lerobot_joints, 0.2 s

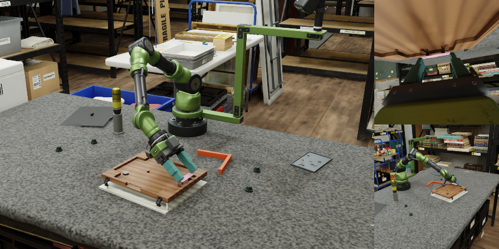R joints 19 52 40 92 22 41 -113, 488 235 74, 11 76 -64, -99 14 0, 64. Camera 1615 794 731, -84 -41 -36, -44 90 1
{"j1.pos": 19.3, "j2.pos": 52.0, "j3.pos": 40.5, "j4.pos": 92.0, "j5.pos": 21.5, "j6.pos": 41.0, "j7.pos": -112.9, "grip.pos": 68}

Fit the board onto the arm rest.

{"j1.pos": 19.3, "j2.pos": 52.2, "j3.pos": 40.5, "j4.pos": 92.0, "j5.pos": 21.6, "j6.pos": 40.8, "j7.pos": -113.0, "grip.pos": 58}
